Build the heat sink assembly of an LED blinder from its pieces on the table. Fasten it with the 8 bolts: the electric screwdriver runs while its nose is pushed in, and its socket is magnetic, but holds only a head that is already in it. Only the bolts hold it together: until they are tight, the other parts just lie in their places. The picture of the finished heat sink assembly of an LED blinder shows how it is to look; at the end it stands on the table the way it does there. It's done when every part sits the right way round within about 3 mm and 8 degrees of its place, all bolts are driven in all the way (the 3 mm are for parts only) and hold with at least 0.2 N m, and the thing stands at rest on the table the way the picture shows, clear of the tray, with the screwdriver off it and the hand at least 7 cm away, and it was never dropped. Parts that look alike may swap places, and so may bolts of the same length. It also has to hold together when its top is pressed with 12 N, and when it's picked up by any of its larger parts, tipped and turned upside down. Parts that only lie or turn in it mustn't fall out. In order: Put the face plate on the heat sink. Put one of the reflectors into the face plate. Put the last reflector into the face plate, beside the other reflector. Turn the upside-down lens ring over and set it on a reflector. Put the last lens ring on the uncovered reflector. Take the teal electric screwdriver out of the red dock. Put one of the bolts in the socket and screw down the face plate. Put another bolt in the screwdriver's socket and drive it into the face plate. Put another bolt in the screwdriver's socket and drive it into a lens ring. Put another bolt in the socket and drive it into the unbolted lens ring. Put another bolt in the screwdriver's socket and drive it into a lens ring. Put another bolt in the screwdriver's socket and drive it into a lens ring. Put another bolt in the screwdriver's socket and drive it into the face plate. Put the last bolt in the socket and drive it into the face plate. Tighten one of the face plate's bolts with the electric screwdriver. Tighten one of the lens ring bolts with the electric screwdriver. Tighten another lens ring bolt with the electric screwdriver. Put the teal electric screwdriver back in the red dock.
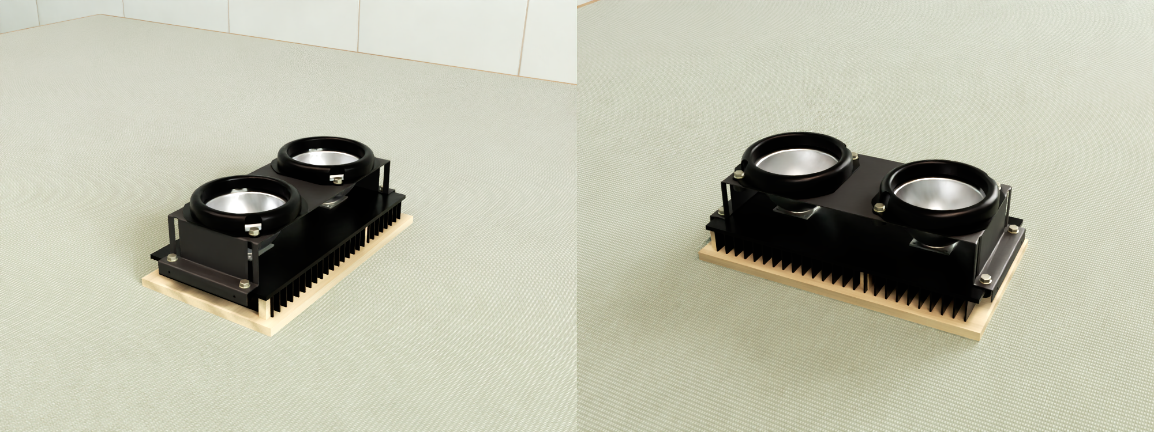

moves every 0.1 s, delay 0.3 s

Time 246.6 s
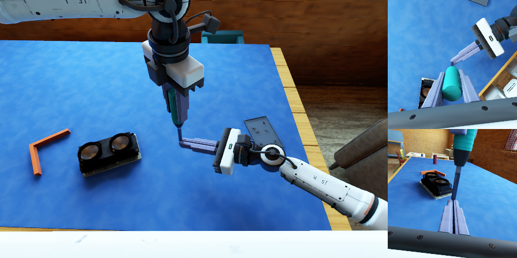C556 R485632323411527536537499593002e599595250 L489597323499600500565501424033e416522301 E500556

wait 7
R499500500500500500514
R499500500500500500508
hold
hold
hold
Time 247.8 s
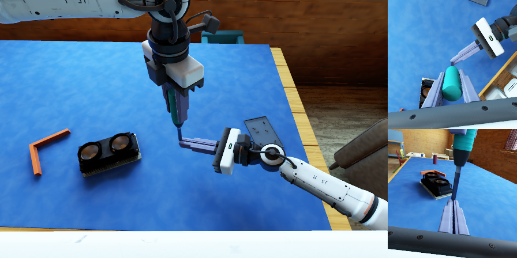C556 R485632323411527535537499593002e599595250 L488597323498600500565501424033e416522301 E500556

L500499500
L500497500
L500492500
R503499499 L500487501
R508498497 L500486500
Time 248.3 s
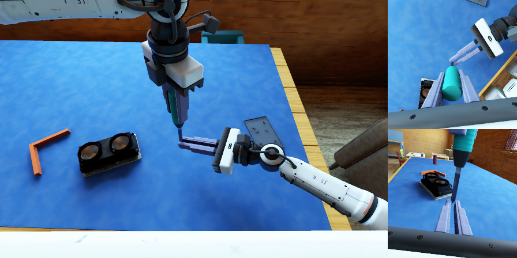C556 R485631323411527535537499593010e599595251 L489597323499600499565500424033e415522301 E500556

R512497495 L497489500
R514496495 L490495500
R513497498498500500500 L480499500
R510500501493502500500 L468502499
